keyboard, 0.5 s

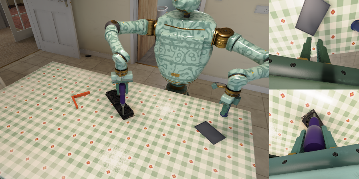R -64 613 838, 0 100 -1, -99 0 -15, 37. L 474 650 716, 0 100 0, 73 0 68, 15. Base. Camera 821, 0 58 81, 100 -1 0

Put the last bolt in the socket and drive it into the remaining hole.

R> x10
